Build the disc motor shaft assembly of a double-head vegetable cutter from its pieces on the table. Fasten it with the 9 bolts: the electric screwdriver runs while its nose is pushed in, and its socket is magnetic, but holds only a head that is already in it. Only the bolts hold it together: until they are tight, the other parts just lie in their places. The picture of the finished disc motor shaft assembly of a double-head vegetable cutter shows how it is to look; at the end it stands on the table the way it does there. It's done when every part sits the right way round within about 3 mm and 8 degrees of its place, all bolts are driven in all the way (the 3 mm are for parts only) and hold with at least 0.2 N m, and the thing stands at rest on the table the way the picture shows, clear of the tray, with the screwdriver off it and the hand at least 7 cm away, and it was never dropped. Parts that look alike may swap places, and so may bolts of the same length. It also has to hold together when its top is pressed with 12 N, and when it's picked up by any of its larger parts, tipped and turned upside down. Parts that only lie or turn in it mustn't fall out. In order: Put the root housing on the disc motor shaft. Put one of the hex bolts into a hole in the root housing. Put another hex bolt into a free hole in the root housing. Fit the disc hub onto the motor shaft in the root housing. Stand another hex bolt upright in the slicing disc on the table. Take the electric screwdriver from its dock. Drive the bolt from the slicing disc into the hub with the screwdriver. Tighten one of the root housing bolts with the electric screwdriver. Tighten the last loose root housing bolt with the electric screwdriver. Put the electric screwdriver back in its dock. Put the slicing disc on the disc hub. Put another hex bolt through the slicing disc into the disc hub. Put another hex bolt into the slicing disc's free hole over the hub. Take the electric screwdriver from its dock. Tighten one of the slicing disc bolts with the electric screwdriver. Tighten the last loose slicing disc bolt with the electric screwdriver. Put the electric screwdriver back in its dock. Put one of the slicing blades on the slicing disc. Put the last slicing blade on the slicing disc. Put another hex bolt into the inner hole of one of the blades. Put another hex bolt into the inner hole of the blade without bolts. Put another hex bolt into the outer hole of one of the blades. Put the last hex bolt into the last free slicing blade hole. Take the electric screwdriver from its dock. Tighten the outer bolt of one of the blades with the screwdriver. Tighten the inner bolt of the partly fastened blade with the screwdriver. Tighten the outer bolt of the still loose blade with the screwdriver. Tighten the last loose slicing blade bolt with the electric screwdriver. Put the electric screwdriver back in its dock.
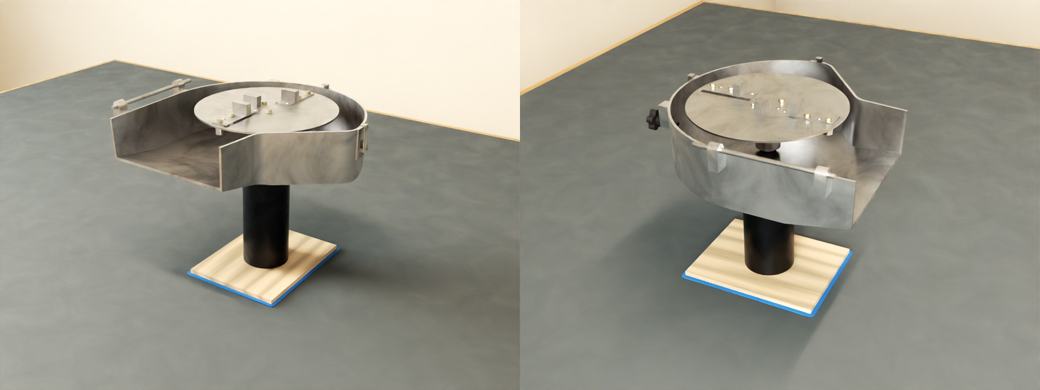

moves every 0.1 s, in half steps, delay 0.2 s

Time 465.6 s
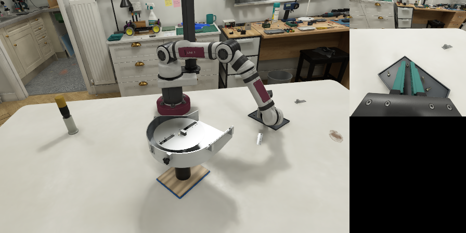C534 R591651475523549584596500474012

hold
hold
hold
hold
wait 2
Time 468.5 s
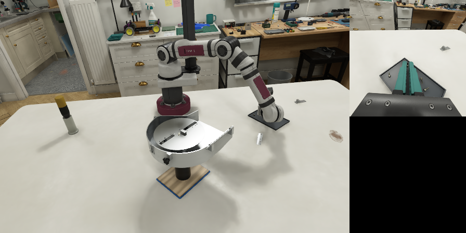C534 R590647474523551583596500473006

R460454414475502513500
R453454411473502513500
R449454409473502513500
R445454412474504515500
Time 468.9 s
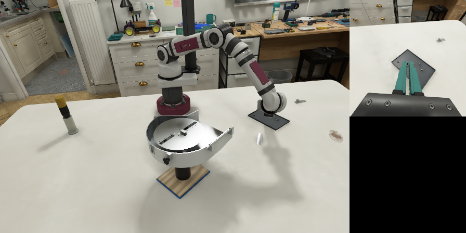C534 R583637457520565573596503471006

R440454416474506515500
R438454421472506515500
R437456423472506515500
R433456423472508515500
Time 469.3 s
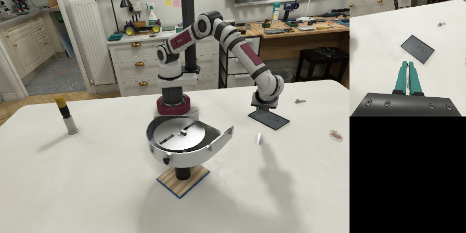C534 R571627438516580557594505466006

R427456426472508515500
R423456430472508515500
R424454432470510516500
R420454437470510516500
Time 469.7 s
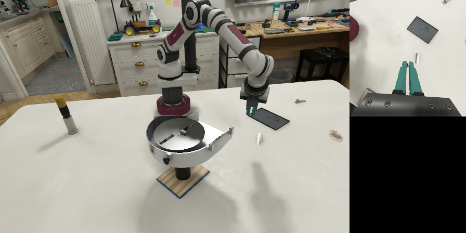C534 R556618422510592538591507459006

R415452441470510518500
R409454444470512518500
R403458447470512518500
R400462453470512518500
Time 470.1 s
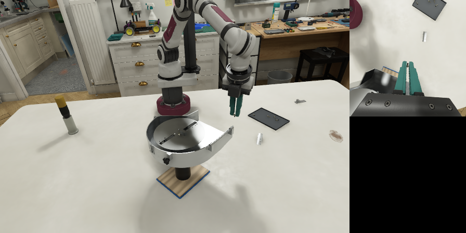C534 R538608409502599516587506450006

R397464460470512518500
R393468464468514518500
R392472468468514518500
R401484475472512517500
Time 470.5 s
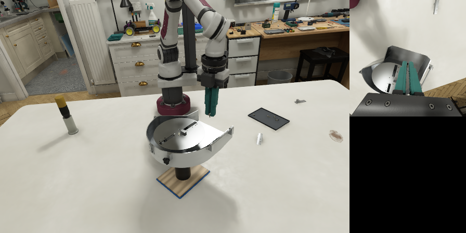C534 R516601399492599493581503441006

R415500482476512517500
R446518488485508512500
R479528494
R496522498
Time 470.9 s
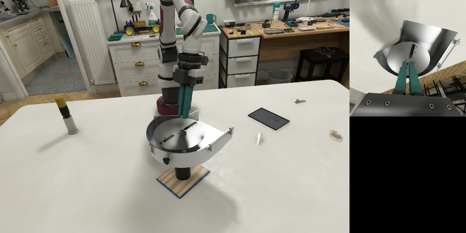C534 R497599394480595476575499434006

hold
hold
R500500500
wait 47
R498504500
R498510498500500502500
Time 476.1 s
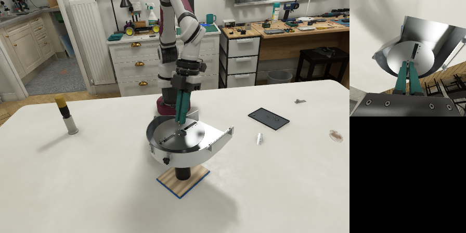C534 R495603393478594475575500434006

R498512498
R498510498
R500508500
R500508500
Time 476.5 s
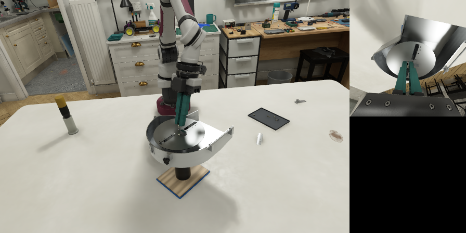C534 R495605393477594475575500434006

R500506500
R500504500
R500504500
R500506500
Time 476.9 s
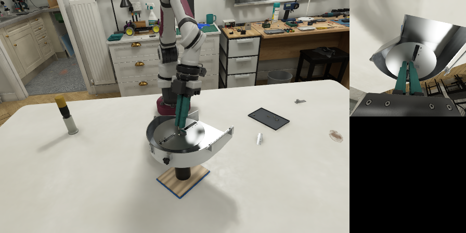C534 R495607393477594475575500434006

R500506500
hold
hold
hold
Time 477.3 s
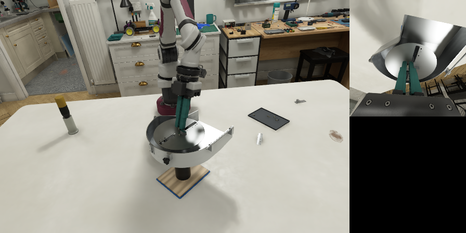C534 R495608393477594475575500434006

hold
hold
hold
hold
R500500500500500500515
R500500500500500500506
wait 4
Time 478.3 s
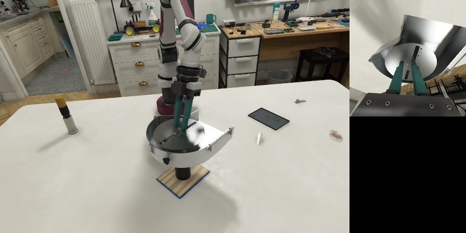C534 R495608393477594475575500434015

hold
hold
hold
hold
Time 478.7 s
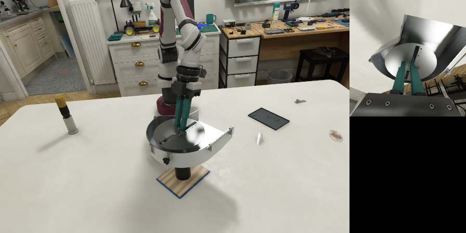C534 R495608393477594475575500434012

hold
hold
hold
hold
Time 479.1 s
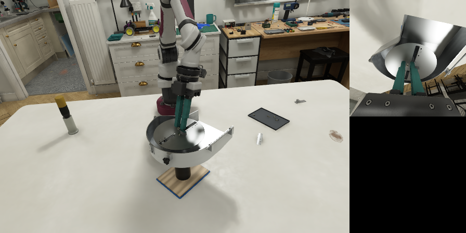C534 R495608393477594475575500434012

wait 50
R502492502
R504474504
R488466501500508500500
R455470497502526500500
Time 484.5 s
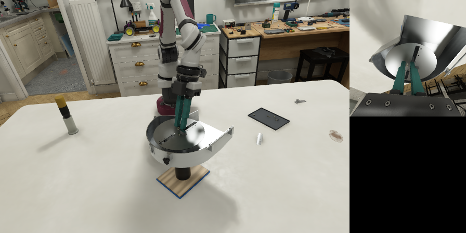C534 R495608393477594475575500434012

R423480493502542498507
R402492491500552498500
R394498492500556500514
R393500496500558500500
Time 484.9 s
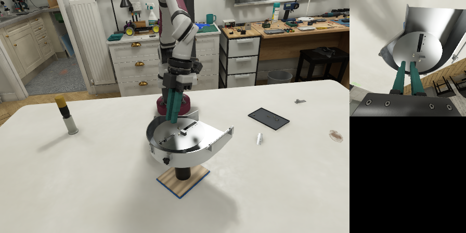C534 R489601393475595479565500424012

R394500502500558500507
R392500508500558500500
R393498516498556500507
R398500524498556500500
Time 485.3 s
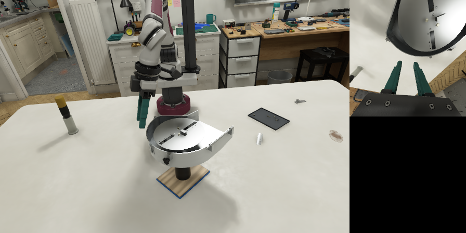C534 R464600391471595492523499403033

R399504528498556500507
R397504530500556500500
R397502532500554502507
R398502540498554502500
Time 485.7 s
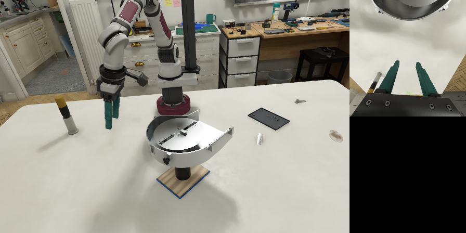C534 R441600395472596504481498402047

R401500548498554502506
R407500551500554500500
R412502555500554500500
R414506558498554502500
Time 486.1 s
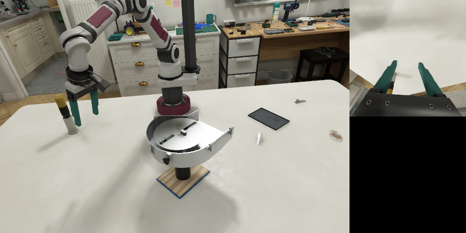C534 R419601403476596514443498418060

R417506562498554502500
R419502566500552502500
R421502569500552500500
R424504573498552500500
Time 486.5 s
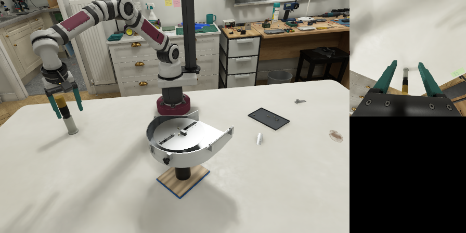C534 R399601415485597521415498448060

R428504577500552502500
R433504580500552502500
R437504586500552502500
R442508589500550500500
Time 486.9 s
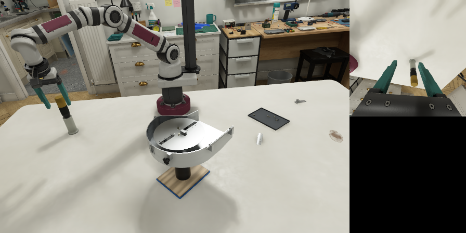C534 R382602431495597524401498485060

R448510587500548500500
R456512576500542502500
R466516556500532502500
R482522532500518500500
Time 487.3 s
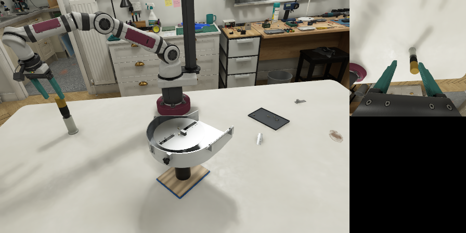C534 R369603450505597523403499524060

R492520515500508500500
R497510506
hold
hold
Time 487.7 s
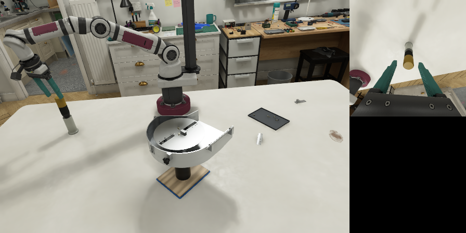C534 R364607458509597522408499540060

hold
hold
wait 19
R500504500
R500518504
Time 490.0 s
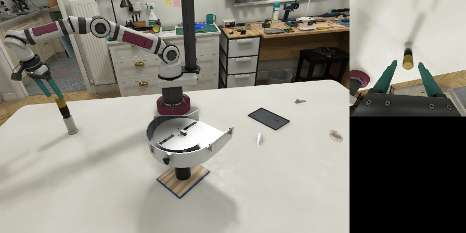C534 R364608459508597522408499540060

R501536510
R501554512
R502566514500500502500
R504568514
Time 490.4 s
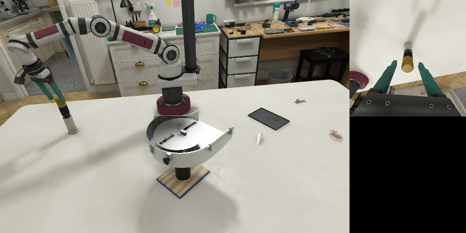C534 R364613460508597522408499540060

R505562511500500500488
R505548509
R503530506
R500514502
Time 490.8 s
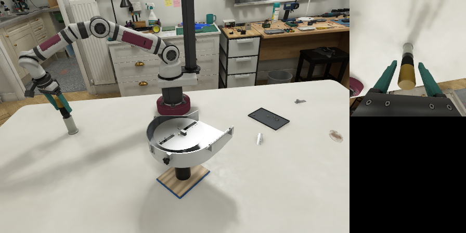C534 R365628463508597522408499540060

hold
hold
R500500500500500500460
R500500500500500500460
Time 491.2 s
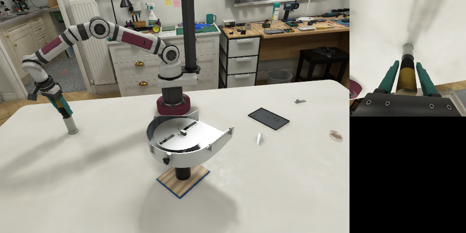C534 R365631463508597522408499540048

R498500500500500502464
hold
hold
hold
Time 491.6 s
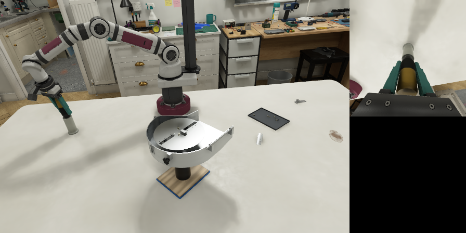C534 R365631463508597522408498540036

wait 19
R498498502
R498482502
R498458502500500500500
R498430500
R500414498
R500402498500498500500
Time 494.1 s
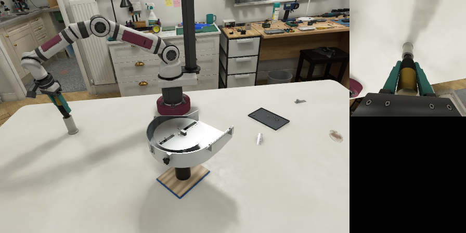C534 R365628463507597522408498540036

R503404492500492498500
R514428462498472496500
R527456435493450495500
R533470424491440495500
